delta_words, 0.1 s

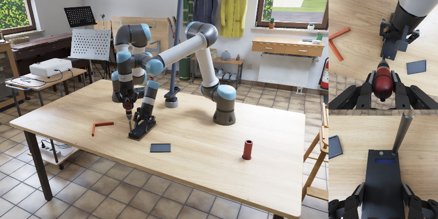R -156 787 1366, -27 82 -51, -89 0 46, 72. L -217 603 1308, 1 100 -1, 98 -1 -21, 34. Camera 819, -1 44 90, 100 2 0

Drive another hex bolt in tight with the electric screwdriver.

R right 0 tipaway 0 close 11 L right 19 up 22 near 4 close 10
